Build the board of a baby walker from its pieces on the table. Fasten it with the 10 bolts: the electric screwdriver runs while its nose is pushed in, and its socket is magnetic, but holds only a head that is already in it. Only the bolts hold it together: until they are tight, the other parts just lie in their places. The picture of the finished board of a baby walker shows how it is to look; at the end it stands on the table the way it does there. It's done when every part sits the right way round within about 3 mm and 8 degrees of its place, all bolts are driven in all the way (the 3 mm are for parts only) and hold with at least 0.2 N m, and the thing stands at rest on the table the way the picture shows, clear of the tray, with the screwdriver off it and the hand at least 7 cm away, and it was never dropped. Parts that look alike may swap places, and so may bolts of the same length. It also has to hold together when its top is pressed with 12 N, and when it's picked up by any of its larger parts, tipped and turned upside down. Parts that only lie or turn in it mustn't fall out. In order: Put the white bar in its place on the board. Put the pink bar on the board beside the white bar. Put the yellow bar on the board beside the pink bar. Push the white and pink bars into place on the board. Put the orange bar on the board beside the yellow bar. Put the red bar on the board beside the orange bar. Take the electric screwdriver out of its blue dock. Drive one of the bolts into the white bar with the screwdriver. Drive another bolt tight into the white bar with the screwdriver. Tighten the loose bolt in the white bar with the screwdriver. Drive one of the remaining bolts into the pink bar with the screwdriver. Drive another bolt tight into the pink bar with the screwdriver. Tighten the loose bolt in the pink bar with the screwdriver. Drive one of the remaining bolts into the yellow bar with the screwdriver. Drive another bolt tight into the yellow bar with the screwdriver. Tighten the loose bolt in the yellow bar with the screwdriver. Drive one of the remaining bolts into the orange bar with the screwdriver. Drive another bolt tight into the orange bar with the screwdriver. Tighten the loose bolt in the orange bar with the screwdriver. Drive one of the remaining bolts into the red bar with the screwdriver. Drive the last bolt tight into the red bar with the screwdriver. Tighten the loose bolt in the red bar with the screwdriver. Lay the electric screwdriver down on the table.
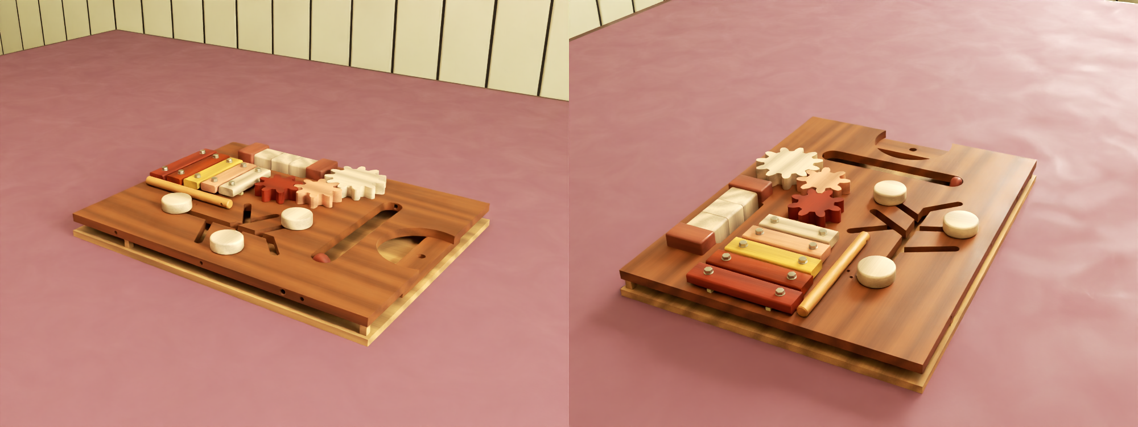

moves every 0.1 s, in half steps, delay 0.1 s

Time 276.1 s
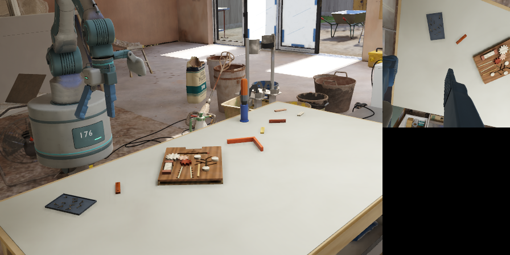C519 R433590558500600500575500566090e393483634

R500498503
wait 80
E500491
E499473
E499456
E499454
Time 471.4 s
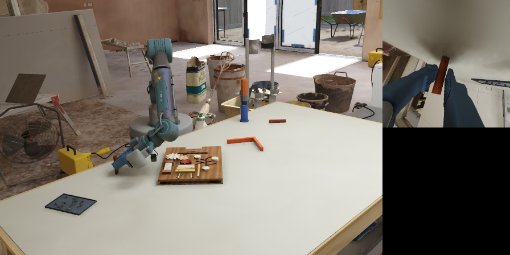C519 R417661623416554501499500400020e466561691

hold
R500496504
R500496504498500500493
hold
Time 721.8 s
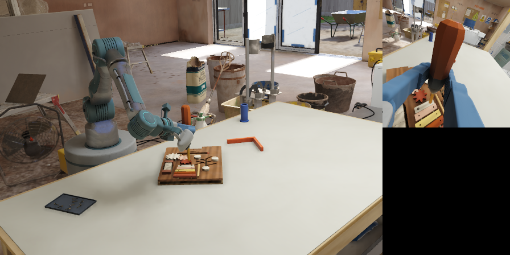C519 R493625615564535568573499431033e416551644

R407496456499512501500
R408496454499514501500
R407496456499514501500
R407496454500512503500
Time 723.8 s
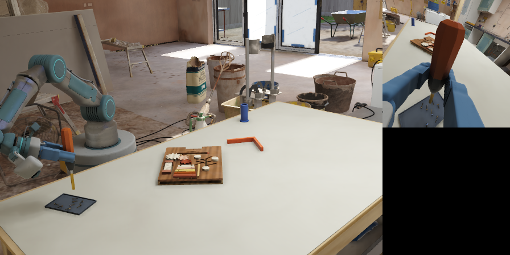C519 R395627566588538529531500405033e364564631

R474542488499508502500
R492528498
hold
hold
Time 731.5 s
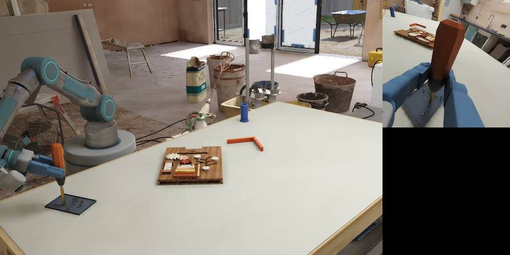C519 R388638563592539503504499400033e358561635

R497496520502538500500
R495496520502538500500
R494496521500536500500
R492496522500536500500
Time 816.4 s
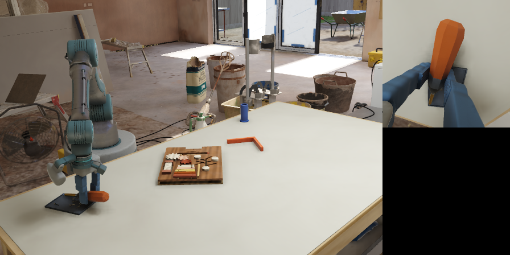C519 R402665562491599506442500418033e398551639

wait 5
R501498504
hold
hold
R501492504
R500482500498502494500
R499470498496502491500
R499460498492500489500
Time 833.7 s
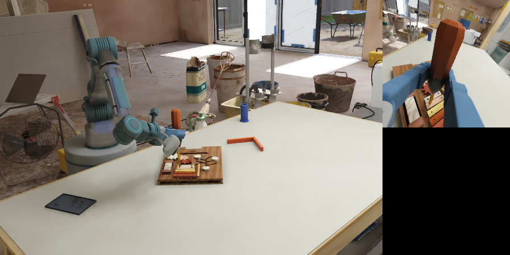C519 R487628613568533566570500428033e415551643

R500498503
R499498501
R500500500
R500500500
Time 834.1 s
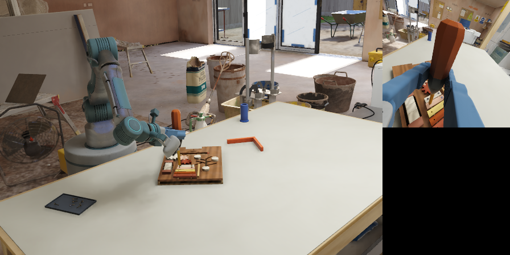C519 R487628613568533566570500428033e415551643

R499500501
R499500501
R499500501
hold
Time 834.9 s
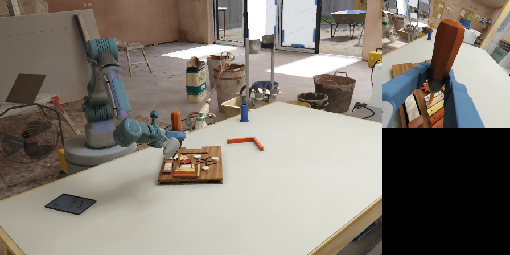C519 R487630613568533566570500428033e415552642

R499498501
R500496503
hold
R500496503
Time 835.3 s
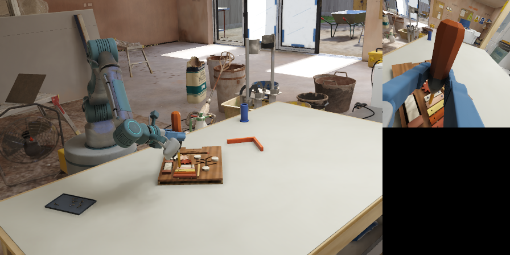C519 R487630613568533566570500428033e415552642

hold
hold
hold
hold
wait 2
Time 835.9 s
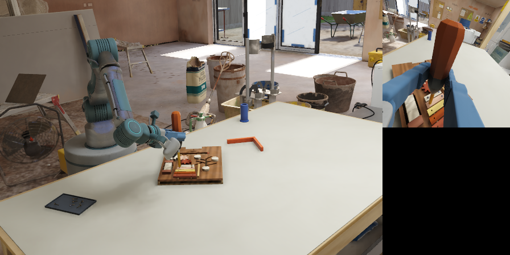C519 R487630613568533566570500428033e415552642

hold
hold
hold
hold
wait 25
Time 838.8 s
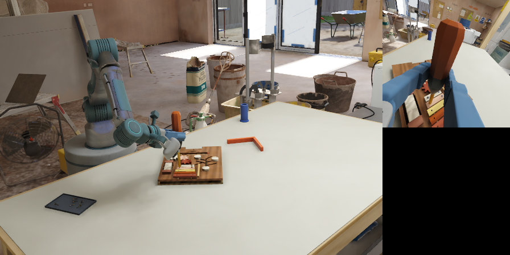C519 R487630613568533566570500428033e415552642

hold
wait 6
R499498501
R499500501
R499504501
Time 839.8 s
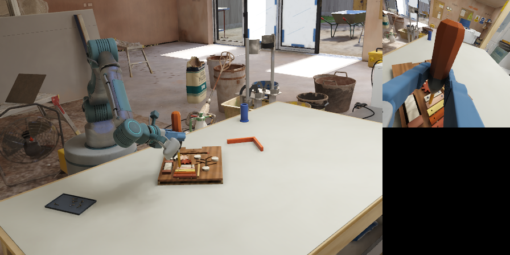C519 R487630613568533566570500428033e415552642

R500506503499500501500
hold
hold
hold
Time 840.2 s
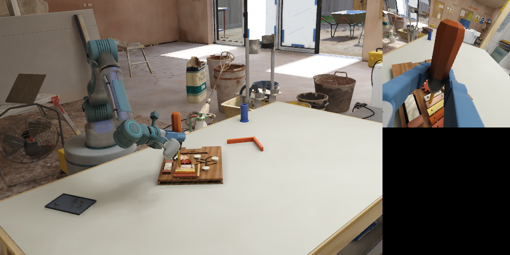C519 R487630613568533566570500428033e415553642

R499504501
hold
hold
R500502503
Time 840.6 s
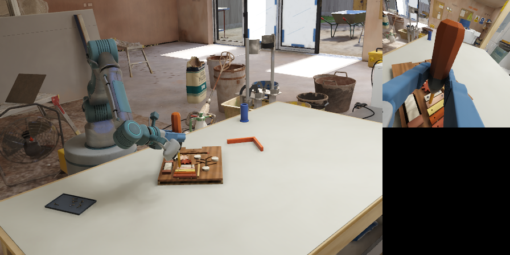C519 R487631613568533566570500428033e415553641

hold
hold
hold
R500504503
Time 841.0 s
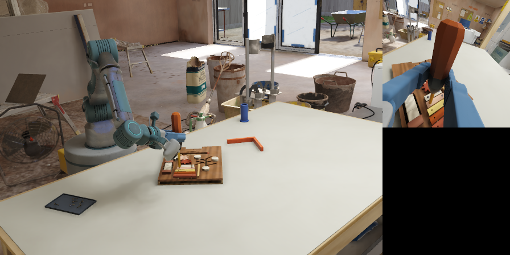C519 R487631613568533566570500428033e415553641

hold
hold
hold
hold
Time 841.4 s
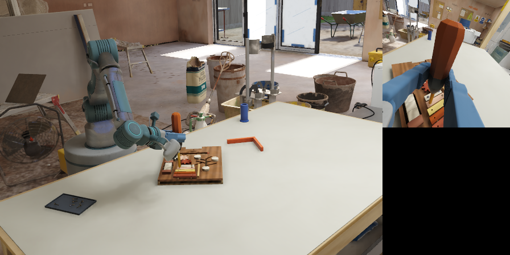C519 R487631613568533566570500428033e415553641

hold
hold
hold
R499504501
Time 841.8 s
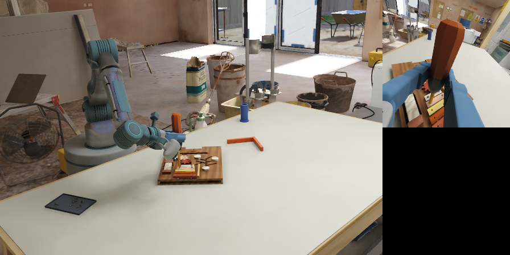C519 R487631613568533566570500428033e415553641

hold
hold
R500502503
hold
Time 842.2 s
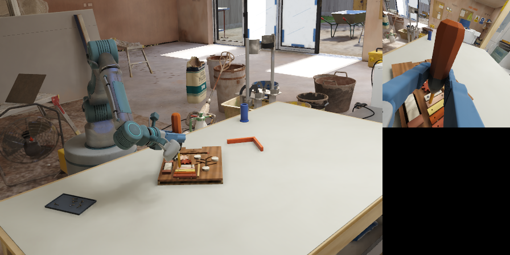C519 R487631613568533566570500428033e415553641

hold
hold
hold
hold
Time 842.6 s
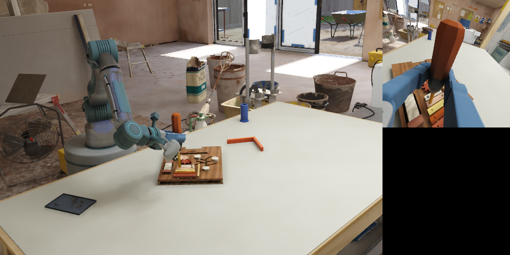C519 R487631613568533566570500428033e415553641

hold
hold
hold
hold
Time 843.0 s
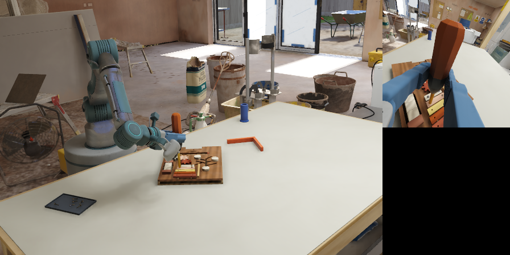C519 R487631613568533566570500428033e415553641

R500504503
hold
hold
hold
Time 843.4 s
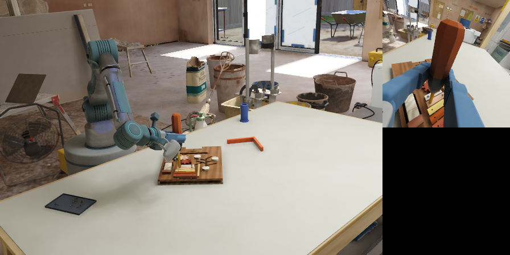C519 R487631613568533566570500428033e415553641

hold
hold
hold
R500504503
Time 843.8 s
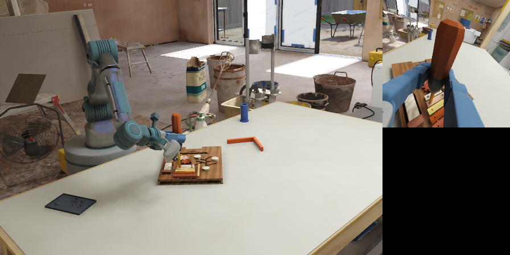C519 R487631613568533566570500428033e415553641

hold
hold
hold
hold
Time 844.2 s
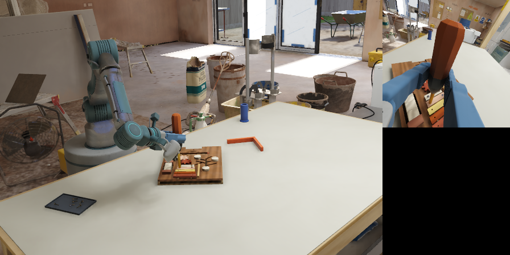C519 R487632613568533566570500428033e415553641

hold
hold
hold
R500504503
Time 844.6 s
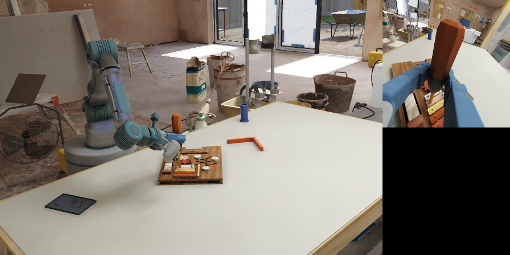C519 R487632613568533566570500428033e415553641

hold
hold
hold
hold
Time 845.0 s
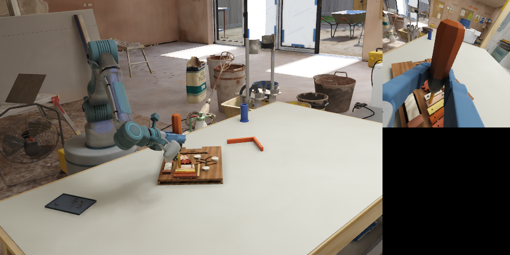C519 R487632613568533566570500428033e415553641

hold
hold
hold
hold
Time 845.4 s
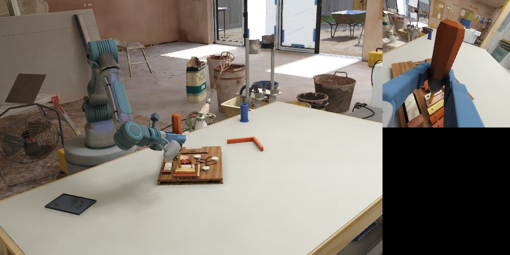C519 R487632613568533566570500428033e415553641

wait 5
R497498503
R497494503
R500494503499498501500
R500496503499496501500
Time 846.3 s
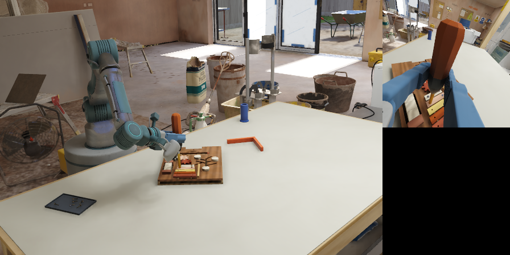C519 R487631613568533566570500428033e415553641

R500496503499496501500
R497496503500496500500
R497494503
R499492501500498500500
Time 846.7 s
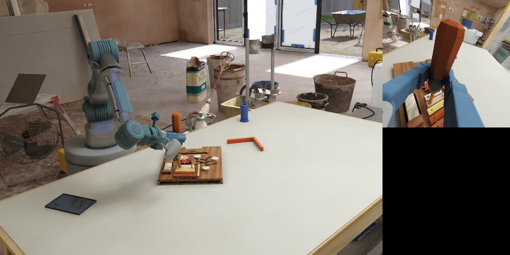C519 R487631613566533568572500430033e416554641

R500490503
R500490503
R500490503
hold
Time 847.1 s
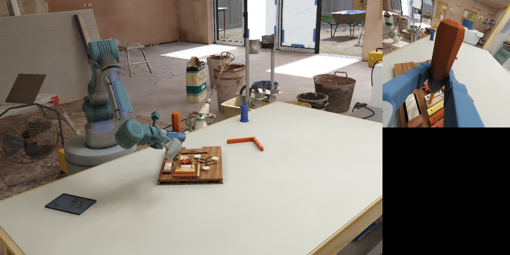C519 R487630613565533568573500431033e416553641

hold
hold
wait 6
R499494501
R499492501
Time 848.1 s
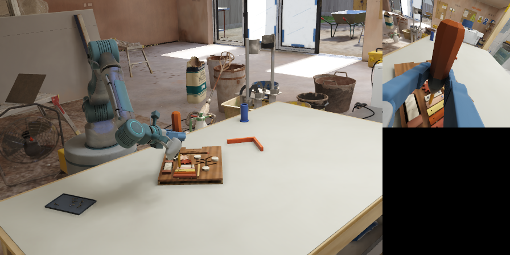C519 R487630613565533568572500431033e416553641

R500490503
R500488503
R500484503
R507478502
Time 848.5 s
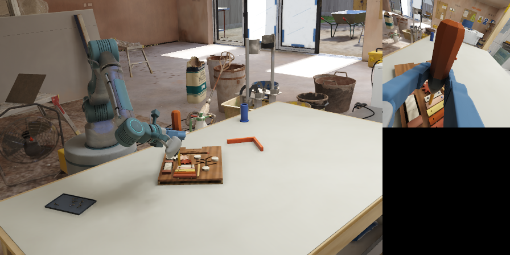C519 R487628613565533568572500431033e416552642

R516474502
R534480501
R548490498
R548500498
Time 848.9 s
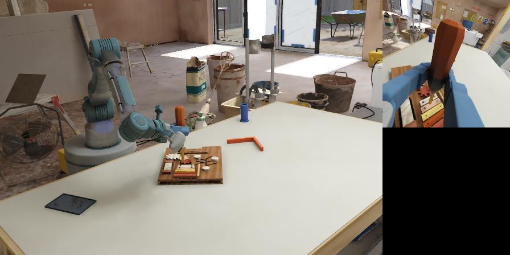C519 R494625613565533569573500431033e419553642

R535504500
R518504502
R506504503
R497502503
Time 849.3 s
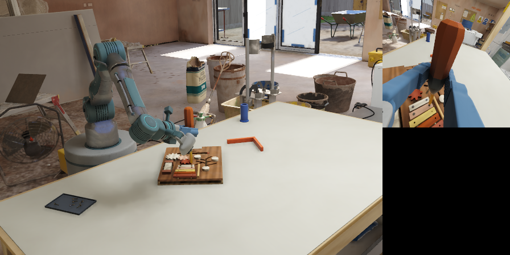C519 R499626612565533568573500431033e421555641

R497502503
R499502501
R499502501
R500502503
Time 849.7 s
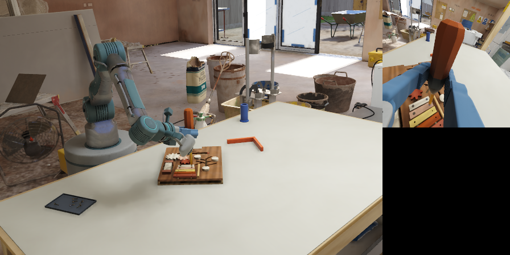C519 R499628612565533568573500431033e421556641

hold
R500498503
R499498501
hold
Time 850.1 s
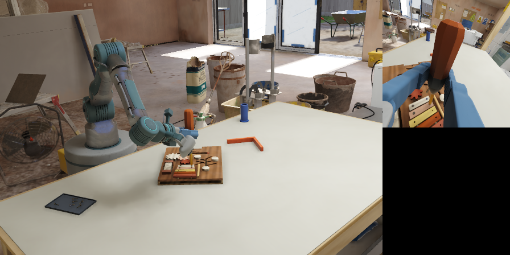C519 R499628613565533568573500431033e421556641

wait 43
R500498503
R500500503
R500502503
hold
